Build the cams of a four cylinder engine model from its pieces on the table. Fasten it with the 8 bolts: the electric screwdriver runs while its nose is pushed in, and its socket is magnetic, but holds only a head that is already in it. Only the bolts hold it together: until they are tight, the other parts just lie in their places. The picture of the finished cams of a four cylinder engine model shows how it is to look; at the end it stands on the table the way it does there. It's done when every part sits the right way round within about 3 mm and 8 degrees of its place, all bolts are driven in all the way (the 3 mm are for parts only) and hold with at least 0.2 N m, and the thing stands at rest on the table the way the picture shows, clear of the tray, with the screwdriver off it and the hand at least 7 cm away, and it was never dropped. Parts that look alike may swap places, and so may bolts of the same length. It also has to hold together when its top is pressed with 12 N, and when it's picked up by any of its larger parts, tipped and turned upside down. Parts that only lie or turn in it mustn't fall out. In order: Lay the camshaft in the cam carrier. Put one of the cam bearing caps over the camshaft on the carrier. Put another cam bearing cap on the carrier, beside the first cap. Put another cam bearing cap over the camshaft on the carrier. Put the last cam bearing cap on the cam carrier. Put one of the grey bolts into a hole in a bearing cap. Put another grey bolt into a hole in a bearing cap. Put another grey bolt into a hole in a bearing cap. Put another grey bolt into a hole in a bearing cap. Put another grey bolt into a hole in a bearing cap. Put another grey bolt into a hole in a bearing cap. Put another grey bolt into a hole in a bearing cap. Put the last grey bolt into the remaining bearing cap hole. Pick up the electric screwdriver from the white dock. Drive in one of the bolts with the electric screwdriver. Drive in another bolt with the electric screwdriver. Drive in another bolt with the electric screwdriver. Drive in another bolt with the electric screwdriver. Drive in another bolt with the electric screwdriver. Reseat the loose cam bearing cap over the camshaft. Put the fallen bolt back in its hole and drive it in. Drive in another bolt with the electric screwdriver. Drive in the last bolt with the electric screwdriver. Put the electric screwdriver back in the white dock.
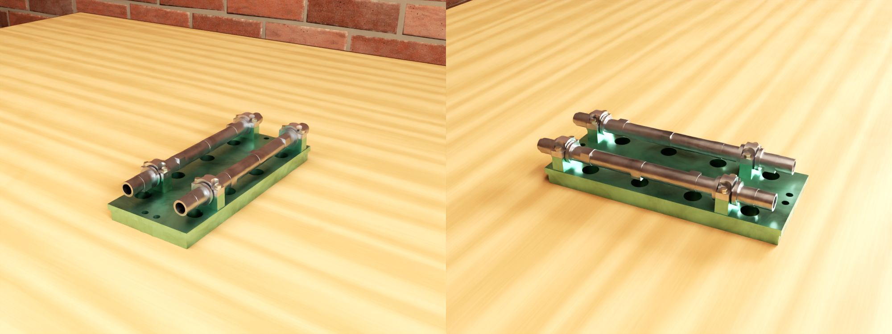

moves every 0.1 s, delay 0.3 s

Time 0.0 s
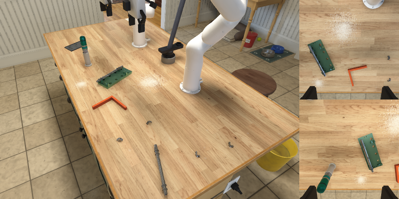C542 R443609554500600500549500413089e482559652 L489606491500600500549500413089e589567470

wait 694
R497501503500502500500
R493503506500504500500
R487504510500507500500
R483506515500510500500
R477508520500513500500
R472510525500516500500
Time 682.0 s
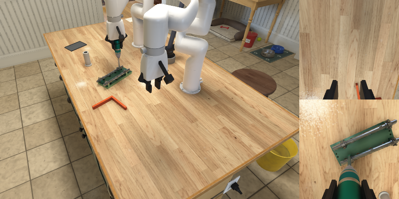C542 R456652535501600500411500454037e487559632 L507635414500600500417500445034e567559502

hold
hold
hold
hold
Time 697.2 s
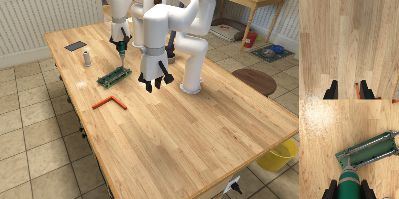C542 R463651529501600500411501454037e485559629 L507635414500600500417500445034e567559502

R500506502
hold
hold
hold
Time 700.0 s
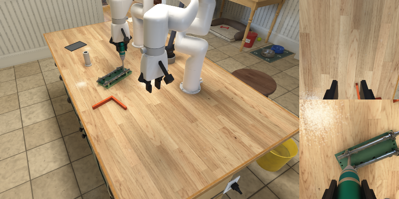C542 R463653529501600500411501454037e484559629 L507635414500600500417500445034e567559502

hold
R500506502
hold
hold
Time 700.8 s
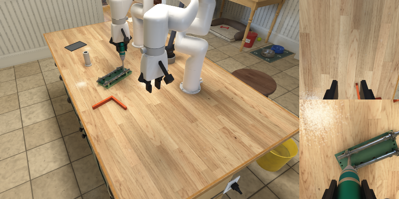C542 R463653529501600500411501454037e484559629 L507635414500600500417500445034e567559502

hold
hold
hold
hold
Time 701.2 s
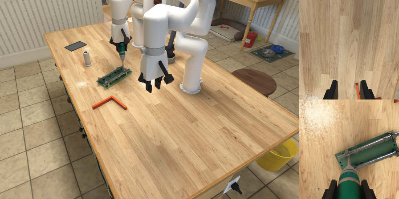C542 R463653529501600500411501454037e484559629 L507635414500600500417500445034e567559502

hold
hold
hold
hold
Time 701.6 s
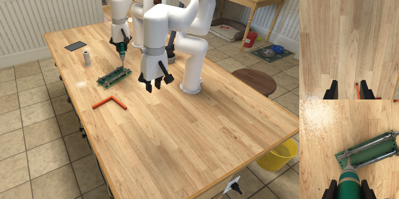C542 R463653529501600500411501454037e484559629 L507635414500600500417500445034e567559502

hold
hold
hold
R501503502
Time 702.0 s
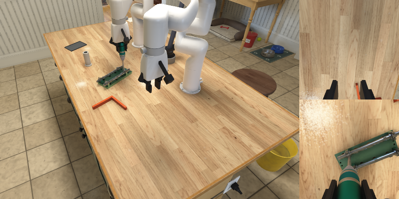C542 R463653529501600500411501454037e484559629 L507635414500600500417500445034e567559502

R501500501
R500499500
R500499500
R500499500
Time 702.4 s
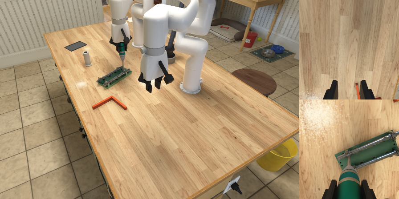C542 R463653529501600500411501454037e484559629 L507635414500600500417500445034e567559502

R500498499
R500497499
R500496499
R500495500
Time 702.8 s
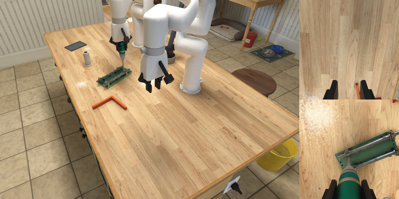C542 R463652529501600500411501455037e484559629 L507635414500600500417500445034e567559502

R500494500
R500492500
R500491500
R501490500
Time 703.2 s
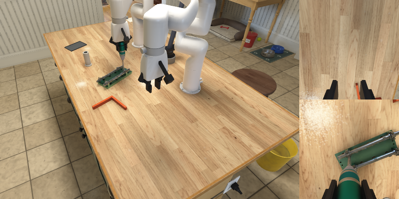C542 R463652529501600500411501454037e484559629 L507635414500600500417500445034e567559502

R502490500
R504492497
R507496495
R508496494
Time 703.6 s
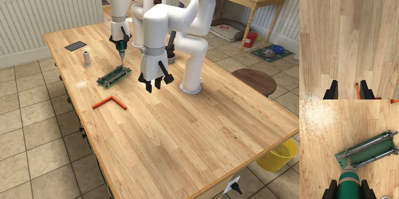C542 R463649529500600500411500455037e485559630 L507635414500600500417500445034e567559502

R507496495
R504497497
hold
hold
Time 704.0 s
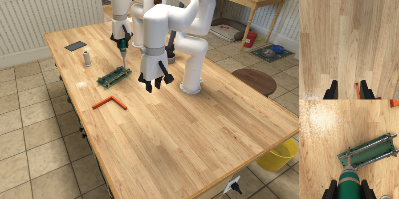C542 R466647527501600501411501454037e485559629 L507635414500600500417500445034e567559502

hold
hold
hold
hold
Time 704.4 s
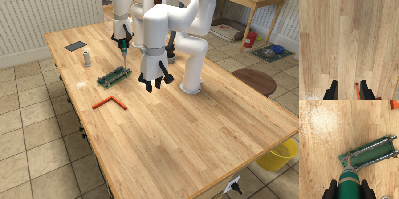C542 R467646526501600500411501454037e484559628 L507635414500600500417500445034e567559502

hold
hold
hold
hold
